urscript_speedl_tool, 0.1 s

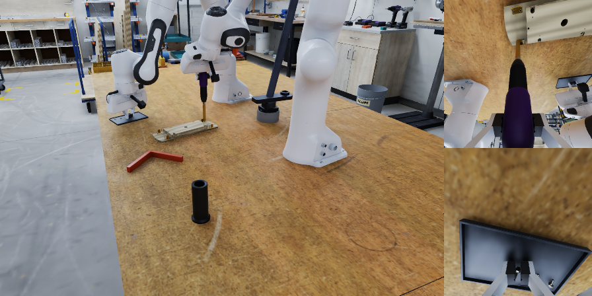R -421 491 1357, 0 100 1, -57 1 -82, 6. L -78 299 1290, -21 88 42, -89 0 -45, 34. Camera 509, 0 44 90, 100 0 0

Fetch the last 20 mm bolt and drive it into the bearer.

speedl(in_tool([0.001, 0.000, 0.007, 0.00, 0.00, 0.00]), a=5) # right
rq_move(235) # right
speedl(in_tool([0.000, 0.000, 0.000, 0.00, 0.00, 0.00]), a=5) # left
rq_move(255) # left
